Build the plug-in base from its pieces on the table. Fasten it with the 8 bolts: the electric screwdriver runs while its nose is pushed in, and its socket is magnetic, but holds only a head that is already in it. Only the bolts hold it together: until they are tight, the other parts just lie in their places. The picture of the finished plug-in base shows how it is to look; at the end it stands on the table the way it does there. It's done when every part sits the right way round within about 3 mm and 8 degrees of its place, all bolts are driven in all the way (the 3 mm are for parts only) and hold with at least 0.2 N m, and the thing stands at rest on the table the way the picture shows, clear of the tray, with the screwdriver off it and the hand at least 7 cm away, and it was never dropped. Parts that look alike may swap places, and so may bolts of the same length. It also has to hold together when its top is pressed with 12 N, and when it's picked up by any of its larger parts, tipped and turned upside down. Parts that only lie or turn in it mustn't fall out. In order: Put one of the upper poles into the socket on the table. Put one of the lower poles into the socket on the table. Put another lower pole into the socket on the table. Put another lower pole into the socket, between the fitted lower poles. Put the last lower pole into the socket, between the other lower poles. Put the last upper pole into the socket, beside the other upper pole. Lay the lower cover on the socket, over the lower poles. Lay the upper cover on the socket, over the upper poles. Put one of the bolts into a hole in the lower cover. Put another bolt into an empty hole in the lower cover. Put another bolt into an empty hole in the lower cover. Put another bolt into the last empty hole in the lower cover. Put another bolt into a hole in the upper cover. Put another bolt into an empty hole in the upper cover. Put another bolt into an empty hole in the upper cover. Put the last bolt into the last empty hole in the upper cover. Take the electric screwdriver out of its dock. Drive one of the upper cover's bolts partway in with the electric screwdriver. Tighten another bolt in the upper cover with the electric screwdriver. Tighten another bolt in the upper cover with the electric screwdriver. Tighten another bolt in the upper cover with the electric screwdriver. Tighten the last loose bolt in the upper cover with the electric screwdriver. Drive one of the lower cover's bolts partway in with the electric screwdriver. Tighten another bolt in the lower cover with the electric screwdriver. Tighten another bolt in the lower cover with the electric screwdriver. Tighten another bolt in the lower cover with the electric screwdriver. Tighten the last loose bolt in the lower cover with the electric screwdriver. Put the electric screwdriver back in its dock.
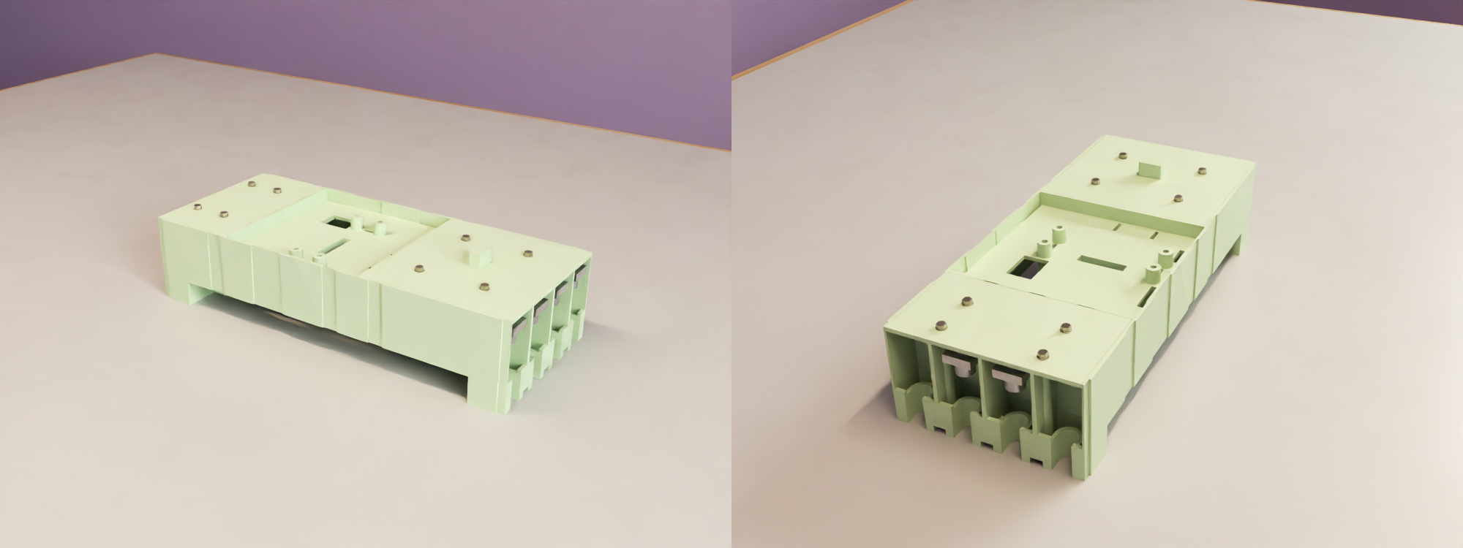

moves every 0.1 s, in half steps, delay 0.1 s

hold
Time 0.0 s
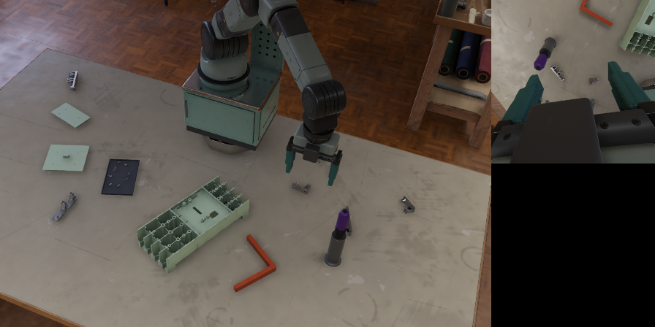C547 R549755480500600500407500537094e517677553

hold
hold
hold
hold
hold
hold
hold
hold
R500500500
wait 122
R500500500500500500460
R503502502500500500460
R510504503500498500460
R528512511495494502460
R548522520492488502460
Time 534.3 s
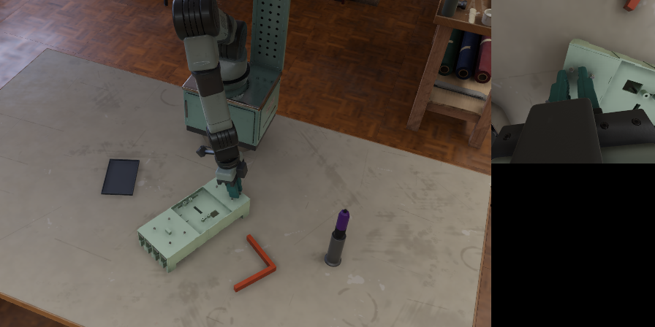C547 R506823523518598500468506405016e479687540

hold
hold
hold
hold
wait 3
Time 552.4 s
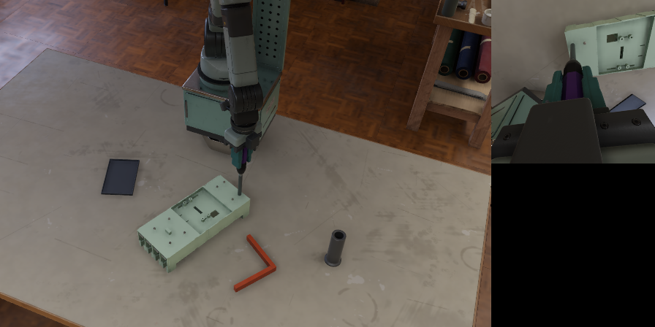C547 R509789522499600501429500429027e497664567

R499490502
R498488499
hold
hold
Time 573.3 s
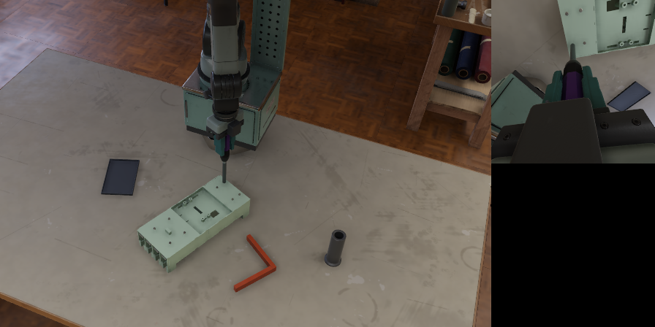C547 R497789534500600501429500430027e492660575

hold
R500506500
hold
hold
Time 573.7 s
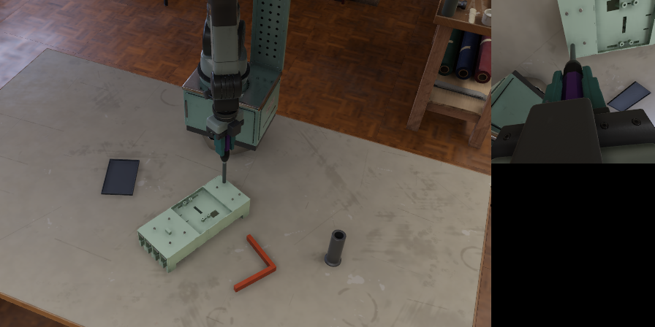C547 R497790534500600501429500430027e492660575

R500506500
R500508500
hold
R500508500
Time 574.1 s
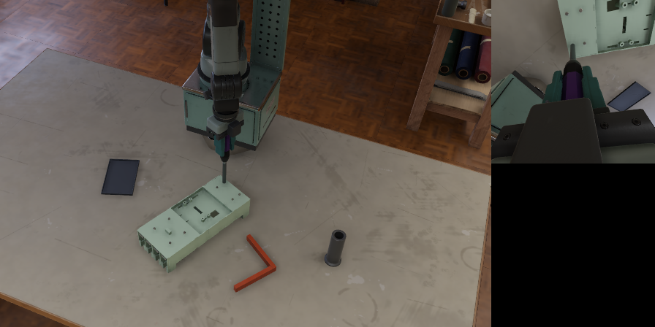C547 R497790534500600501429500430027e492661574

hold
hold
hold
hold
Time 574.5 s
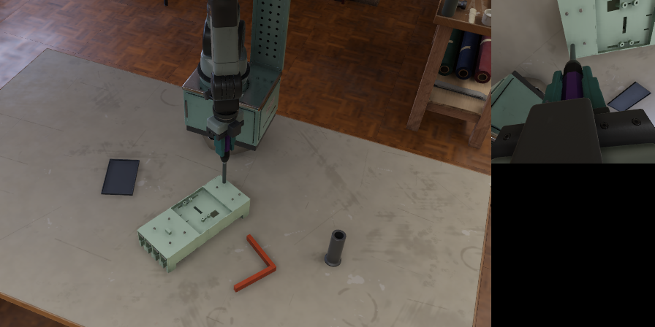C547 R497790534500600501429500430027e492661574

hold
R502508501
hold
R500506500
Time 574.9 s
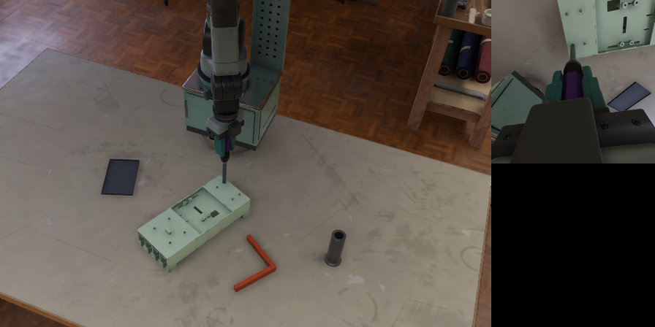C547 R497790534499600500429500430027e492661574

R498506499
hold
hold
hold
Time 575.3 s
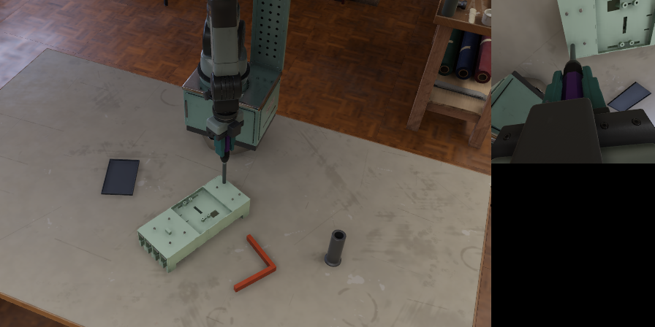C547 R497790534500600501429500430027e492661574

hold
hold
hold
hold
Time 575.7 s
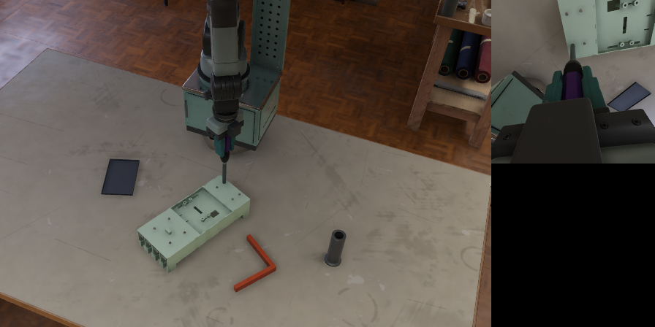C547 R497790534500600501429500430027e492661574

hold
hold
hold
hold
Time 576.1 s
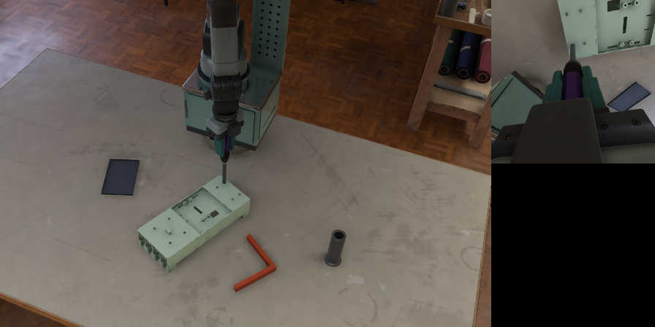C547 R497790534500600501429500430027e492661574

R499502497500494500500
R501496498500490500500
R501492498
R500490500498496499500
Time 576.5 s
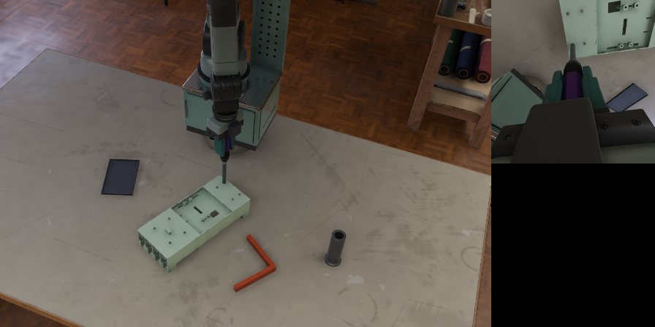C547 R497789534500600501431501427027e491661574

hold
hold
R500498500
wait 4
R500498500
R501496503
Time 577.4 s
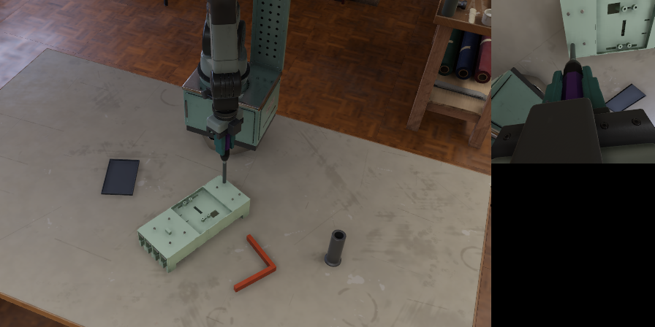C547 R497788534500600501432501426027e491660576

R502490501
R503482499
R510476487499502502500
R520478468500504500500
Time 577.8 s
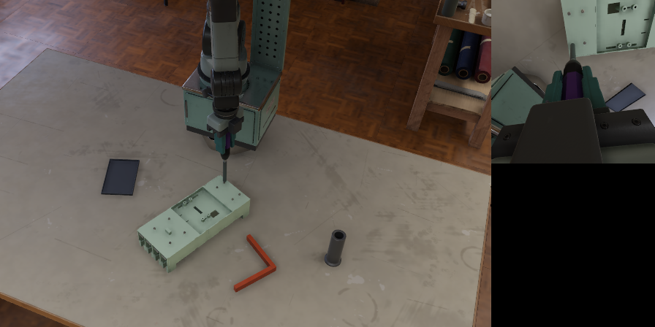C547 R497787534500600501432501426027e491659578

R529486448500504500500
R537494438500506500500
R533502445500506500500
R519510465500504500500
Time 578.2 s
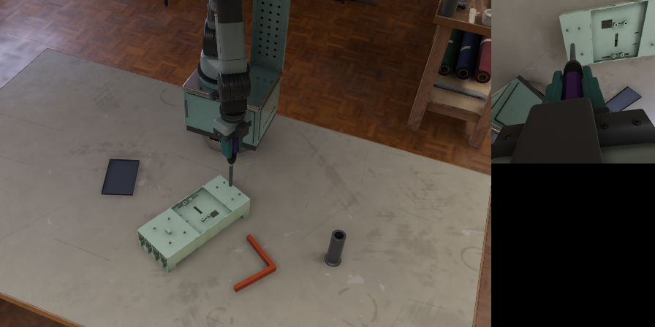C547 R503784524500600501430500429027e493661574

R508512482e512510479
R504508493
hold
hold
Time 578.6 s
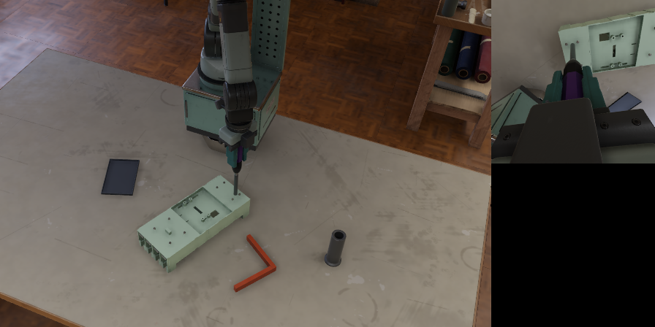C547 R506786519500600501429500430027e495663569

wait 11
R497500498
R492504493
R488506489
R486508488
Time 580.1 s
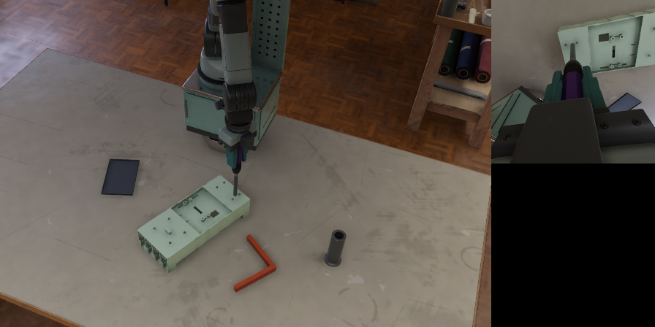C547 R505786519500600501429500430027e495663568

R490508492
R496506495
hold
R500504500
